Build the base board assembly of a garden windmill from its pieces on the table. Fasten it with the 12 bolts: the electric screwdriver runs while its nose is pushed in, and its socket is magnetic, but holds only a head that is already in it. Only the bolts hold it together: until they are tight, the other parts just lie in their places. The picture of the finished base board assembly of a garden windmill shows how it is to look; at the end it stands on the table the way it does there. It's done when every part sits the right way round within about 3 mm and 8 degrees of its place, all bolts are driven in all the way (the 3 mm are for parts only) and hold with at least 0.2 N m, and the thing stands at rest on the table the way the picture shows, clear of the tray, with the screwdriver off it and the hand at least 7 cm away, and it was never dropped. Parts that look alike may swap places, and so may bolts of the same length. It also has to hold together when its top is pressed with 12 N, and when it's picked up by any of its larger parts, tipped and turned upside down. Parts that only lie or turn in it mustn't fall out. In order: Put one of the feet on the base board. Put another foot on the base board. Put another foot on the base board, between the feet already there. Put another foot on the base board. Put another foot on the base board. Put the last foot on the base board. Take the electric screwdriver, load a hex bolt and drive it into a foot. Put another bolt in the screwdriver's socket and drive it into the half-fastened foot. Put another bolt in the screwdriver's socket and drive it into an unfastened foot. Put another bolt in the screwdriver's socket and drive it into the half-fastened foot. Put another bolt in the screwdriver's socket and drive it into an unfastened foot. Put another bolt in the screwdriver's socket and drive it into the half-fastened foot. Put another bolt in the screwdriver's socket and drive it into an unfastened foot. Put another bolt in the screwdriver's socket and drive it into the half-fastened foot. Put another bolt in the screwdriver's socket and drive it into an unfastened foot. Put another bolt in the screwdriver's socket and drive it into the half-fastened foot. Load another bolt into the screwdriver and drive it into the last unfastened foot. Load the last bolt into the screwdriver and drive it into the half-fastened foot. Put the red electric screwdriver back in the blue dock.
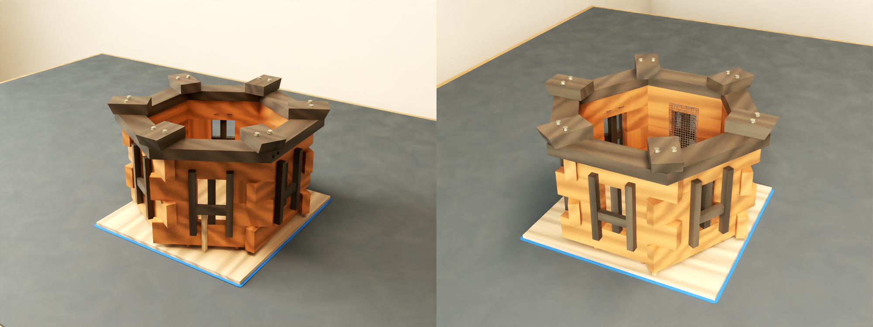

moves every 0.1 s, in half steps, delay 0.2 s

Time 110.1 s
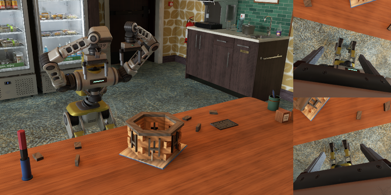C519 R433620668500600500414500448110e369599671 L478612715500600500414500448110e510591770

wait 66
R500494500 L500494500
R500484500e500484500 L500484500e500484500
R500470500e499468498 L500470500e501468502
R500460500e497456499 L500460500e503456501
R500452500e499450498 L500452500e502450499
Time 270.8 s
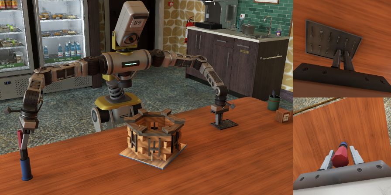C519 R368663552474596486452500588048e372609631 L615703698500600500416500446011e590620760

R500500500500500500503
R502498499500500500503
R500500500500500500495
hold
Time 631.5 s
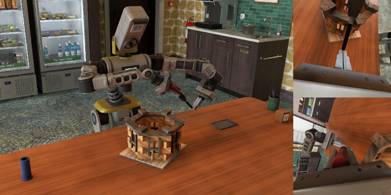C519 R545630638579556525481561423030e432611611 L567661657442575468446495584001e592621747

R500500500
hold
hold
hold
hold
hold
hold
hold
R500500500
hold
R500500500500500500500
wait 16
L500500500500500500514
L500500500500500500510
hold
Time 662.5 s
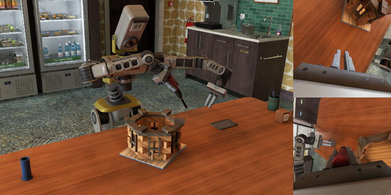C519 R539618625566574513458551425030e434596613 L591663672457587475418474551012e592618754

R487466433490522527500 L573538548528450489500
R487470433488524527500 L573542548528450489500
R487478433487524528500 L573544548525450488500
R490484434486522526500 L574546545522450486500e500498500
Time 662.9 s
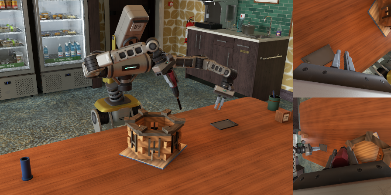C519 R536610610549587499437534430030e441586618 L608671683471594483405472511012e591618756

R489494437485522525500 L573550544519448485500
R489502443486520522500e552492536 L570550543519448485500
R493508455488516517500 L562552540517450484500e502510490
R495512469490512511500 L556552536513456485500
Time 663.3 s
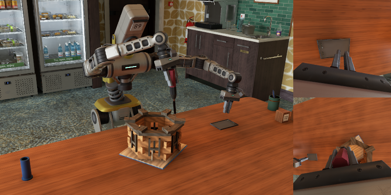C519 R533607596528595483421513441030e453579625 L625682693485598491407483469012e591618756

R495512480494508507500 L543550527508466488500
R498512492 L528550518507476490500
R499506498 L515540509504488494500
R497500499498500501500 L506530504501496497500
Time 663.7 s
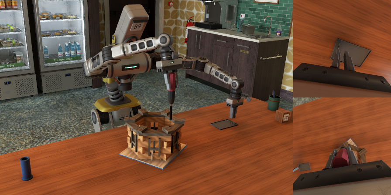C519 R531609589516595474415501448030e459580628 L637693701497600498421497438012e592621753

L500520500
L497512497
R501498502 L496506495
L495502494
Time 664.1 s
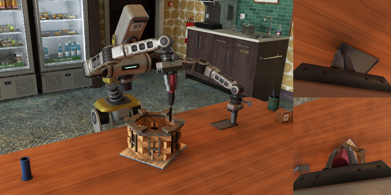C519 R531610588516595474414500448030e459580628 L639701702500600500425500434012e591624751

L493500494
L493500494
L494500496
L496500495
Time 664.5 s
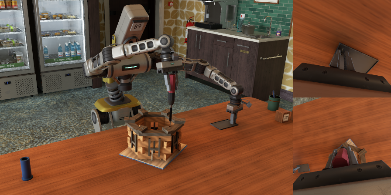C519 R531610588516595474414500448030e459580628 L638702700500600500425500434012e591624751

hold
hold
hold
hold
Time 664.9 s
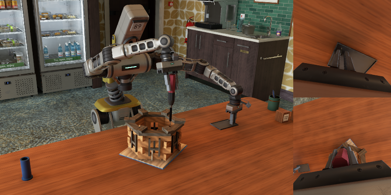C519 R531610588516595474414500448030e459580628 L637702700500600500425500434012e591624751

hold
hold
hold
hold
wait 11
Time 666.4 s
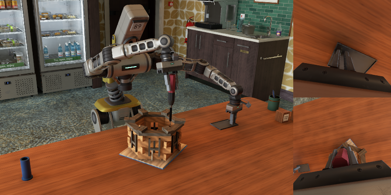C519 R531610588516595474414500448030e459580628 L637702700500600500425500434012e592624751

hold
hold
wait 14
R498500501 L502500499
R499506503 L508500494
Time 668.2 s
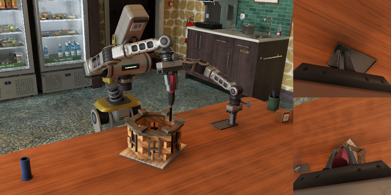C519 R531610588516595474414500448030e459580628 L637702700500600500425500434012e592624751

R498512501 L508502494
R500512500 L506504495
R500508500 L504506498
R501504502 L500508500
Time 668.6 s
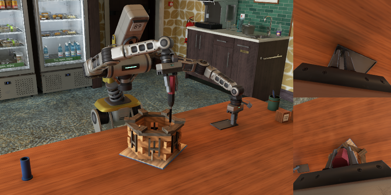C519 R531612588516595474414500448030e458580627 L639702699500600500425500434012e592624749

R498504501500504500500
R498504501500510500500
R500502500500514500500
R500500500500516500500
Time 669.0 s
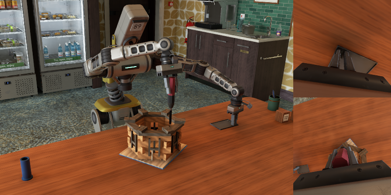C519 R531614588515595473413500450030e458581627 L639703698500600500425500434012e592625748

R500500500500516500500
R500500500500516500500
R500498500500516500500
R500498500500514500500
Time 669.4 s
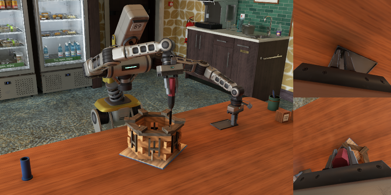C519 R531615588512595472408500461030e459581627 L639703698500600500425500434012e592625748

R499498503500514500500
R497498503500516500500
R496498500500516500500
R497498497500516500500
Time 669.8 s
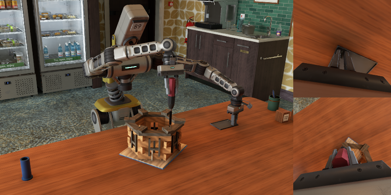C519 R531615588508595471404500472030e461581629 L639703698500600500425500434012e592625748

R499500498500516500500
R500502500500514500500
R501502502500510500500
hold
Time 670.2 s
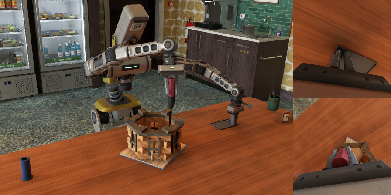C519 R530615588505595470401500484030e463581630 L639703698500600500425500434012e592625748

hold
hold
hold
hold
hold
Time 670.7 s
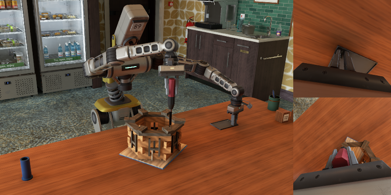C519 R530615588504595470401500487030e464582630 L639703698500600500425500434012e592625748

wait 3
R500500500 L500504500500500500488
R500506500
R498514501
R501514502
R501510502
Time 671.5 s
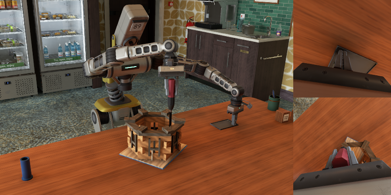C519 R530616588504595470401500487030e463582630 L639703698500600500425500434001e592625748

R501506502
R502508499
R502514499
R502516499501500502500
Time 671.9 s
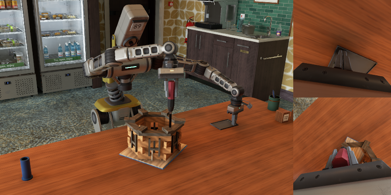C519 R530618588504595470401500487030e462582629 L639703698500600500425500434000e592625748

R502514499
hold
hold
hold
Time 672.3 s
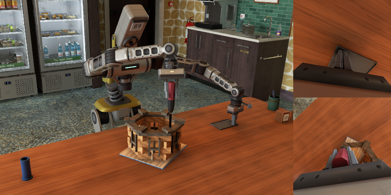C519 R530619588504595470401500487030e462583629 L639703698500600500425500434002e592625748

hold
hold
L498502501
L498498501
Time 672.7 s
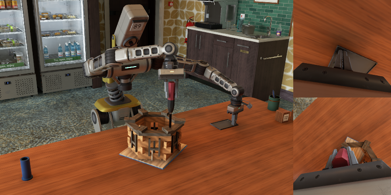C519 R530619588504595470401500487030e462583629 L639703698500600500425500434002e592625748

L500490500501498502500
R500512500 L497476497499496503500
L488466492497492503500
L473460484497482508500
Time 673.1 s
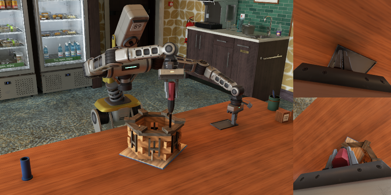C519 R530619588504595470401500487030e462583629 L639701699499600500426500433002e592625748

L459454473494472511500
L441452463492462517500
L428452458490456522500
L422456454492452526500
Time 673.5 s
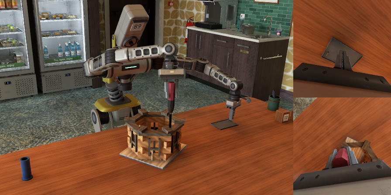C519 R530620588504595469401500487030e462583628 L631692694493600496438493422002e592622752

L418458452495452527500
L417462452495452528500
R500512500 L416464451497452528500e500490504
L417466448498454529500
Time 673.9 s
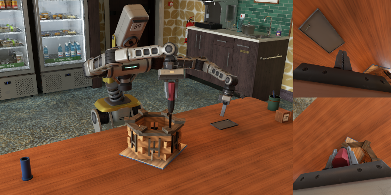C519 R530620588504595469401500487030e462583628 L613682684479597485473480406002e591620755

L417466448501454530500
L415468449502454534500
R502512499 L415466449505456535500
L416468451507458534500
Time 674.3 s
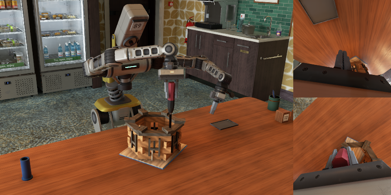C519 R530620588504595469401500487030e462583628 L595674673465590475512478403002e591619755

L420468451507458534500
L427472456506464532500e503496488
R500512500 L439476464505472526500
L460482474504480518500
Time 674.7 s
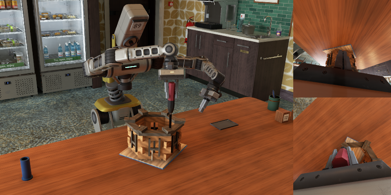C519 R530620588504595469401500487030e462583628 L576667663452581466547490412002e592619753

L477488484503488512500
L490496493
hold
hold
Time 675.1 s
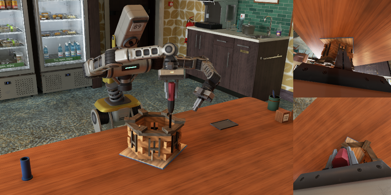C519 R530620588504595469401500487030e462583628 L568663658447576462558500419002e592619751

R499512498
hold
hold
hold
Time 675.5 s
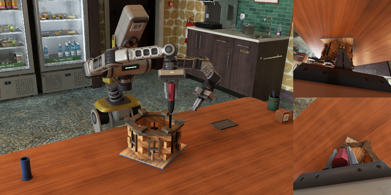C519 R530620588504595469401500487030e462583628 L568663658447576462558500419002e592619751

R502512499
hold
hold
L499500498
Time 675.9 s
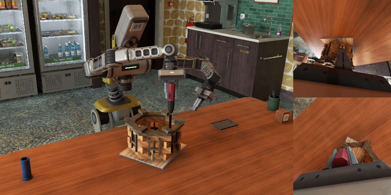C519 R530620588504595470401500487030e462583628 L568663658447576462558499419002e592619751

hold
hold
hold
R500512500
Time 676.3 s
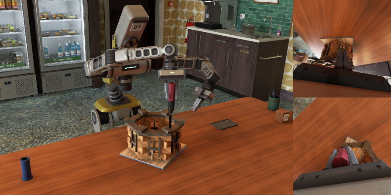C519 R530620588504595470401500487030e462584628 L568663658447576462558500419002e592619751

hold
hold
hold
hold
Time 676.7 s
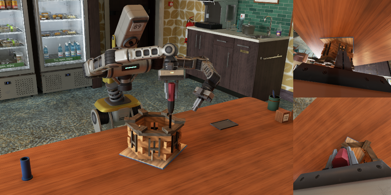C519 R530621588504595469401500487030e462584628 L568663658447576462558499419002e592619751

hold
hold
hold
hold
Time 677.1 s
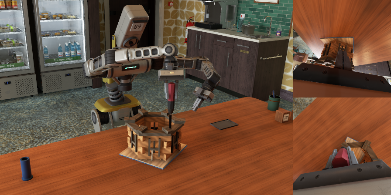C519 R530621588504595469401500487030e462584628 L568663658447576462558499419002e592619751

hold
hold
R500512500
hold
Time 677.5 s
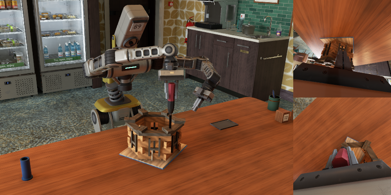C519 R530621588504595469401500487030e462584628 L568663658447576462558499419002e592619751

hold
hold
hold
R502512499
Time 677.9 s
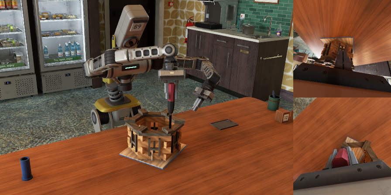C519 R530621588504595469401500487030e462584628 L568663658447576462558499419002e592619751

hold
hold
hold
hold
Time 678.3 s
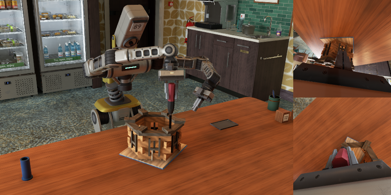C519 R531621588504595469401500487030e462584628 L568663658447576462558499419002e592619751

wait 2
R500510500
R500506500
R500500500
R501490502502500499500
R502482508504498498500
R503472521507496492500
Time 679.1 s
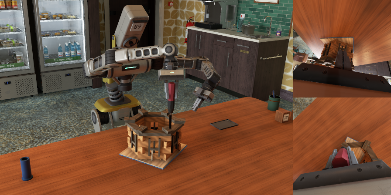C519 R530620588504595470401500487030e462583628 L568663658447576462558500419002e592619751

R504464538510494484500
R504474547513492481500
R507486558516490477500
R508494567516490473500
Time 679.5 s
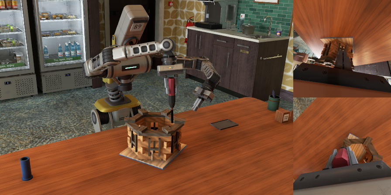C519 R531615594513596475402509484030e459581628 L568663658447576462558500419002e592619751

R509500568518490472500
R509510568518488472500
R511518572517488470500e450522472
R513524571517490470500
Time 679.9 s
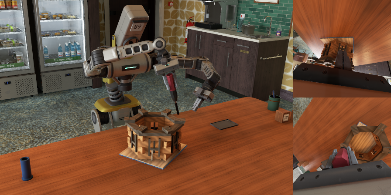C519 R533614608534594489407531479030e447582621 L568663658447576462558500419002e592619751

R515528570515490471500
R519536570515490471500
R522538567513490472500
R523538560511492475500
